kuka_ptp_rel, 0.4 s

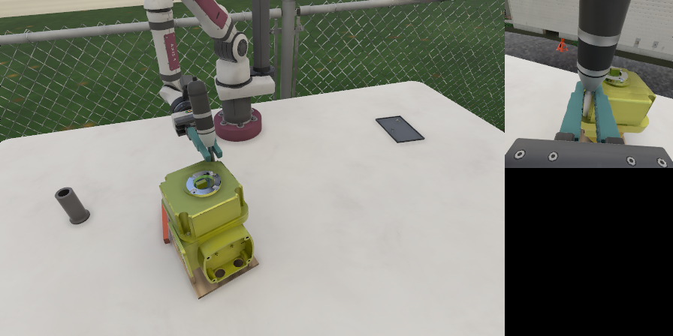R joints 48 35 142 87 96 -29, 395 -116 205, 95 27 -15, 28 -96 4, 14. Camera 866 -125 561, -74 15 -65, 22 97 -4

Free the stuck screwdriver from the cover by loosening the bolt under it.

PTP_REL {A1 -0.02, A2 0.04, A3 -0.02, A4 0.01, A5 0.06, A6 -0.05}
GRIP(0.0)
